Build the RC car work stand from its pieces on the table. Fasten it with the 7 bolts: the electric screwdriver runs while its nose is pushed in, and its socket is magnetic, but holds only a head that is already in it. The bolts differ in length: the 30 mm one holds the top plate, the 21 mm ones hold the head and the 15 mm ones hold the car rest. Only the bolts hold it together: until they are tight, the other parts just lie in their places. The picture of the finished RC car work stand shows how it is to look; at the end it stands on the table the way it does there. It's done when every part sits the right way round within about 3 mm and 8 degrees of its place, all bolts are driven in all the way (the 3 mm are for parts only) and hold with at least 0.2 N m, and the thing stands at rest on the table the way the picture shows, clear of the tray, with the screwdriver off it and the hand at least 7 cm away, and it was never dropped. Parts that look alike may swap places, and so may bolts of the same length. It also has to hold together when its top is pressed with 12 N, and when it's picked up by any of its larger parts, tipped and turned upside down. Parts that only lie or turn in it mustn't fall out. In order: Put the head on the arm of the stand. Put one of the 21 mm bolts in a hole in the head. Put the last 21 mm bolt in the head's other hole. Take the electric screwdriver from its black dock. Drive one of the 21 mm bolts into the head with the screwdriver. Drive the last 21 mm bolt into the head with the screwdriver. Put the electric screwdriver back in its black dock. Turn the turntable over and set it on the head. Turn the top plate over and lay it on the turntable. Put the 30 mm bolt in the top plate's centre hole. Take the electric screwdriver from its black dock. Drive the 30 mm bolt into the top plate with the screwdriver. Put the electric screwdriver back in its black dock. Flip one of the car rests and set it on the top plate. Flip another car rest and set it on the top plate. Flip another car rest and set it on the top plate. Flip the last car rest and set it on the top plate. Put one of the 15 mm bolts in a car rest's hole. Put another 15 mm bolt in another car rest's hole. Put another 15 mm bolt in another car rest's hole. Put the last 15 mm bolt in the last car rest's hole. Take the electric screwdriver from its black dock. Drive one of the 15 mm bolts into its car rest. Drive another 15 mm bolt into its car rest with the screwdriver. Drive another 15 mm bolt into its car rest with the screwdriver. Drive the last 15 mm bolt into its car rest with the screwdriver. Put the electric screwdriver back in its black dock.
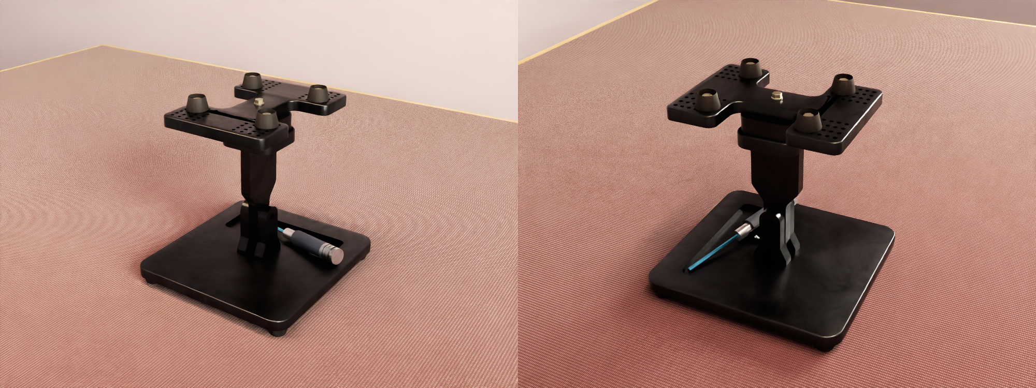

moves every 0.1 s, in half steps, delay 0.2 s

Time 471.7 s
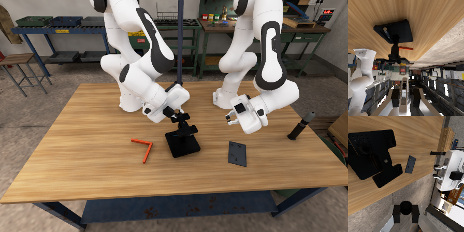C544 R511623377566575504574434512017e437530471 L569634379420560497503499400020e602530475

R503538503476450554500 L566582507471544451500
R501538504481450551500 L561584507473546452500
R501534504486454545500 L559586506475548451500
R501532504489462537500 L557588506480550452500
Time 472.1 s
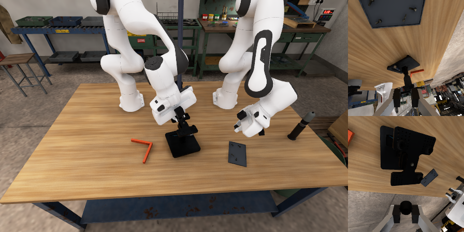C544 R512630378531595501582473551017e439530467 L584651380444583499469478407016e604531470

R501524502494474525500 L554588505486552452500
R500516500499486515500 L551586506488550453503
R497508499500494506500 L538578506491544461500
R498504501501498502506 L527566506494536470497
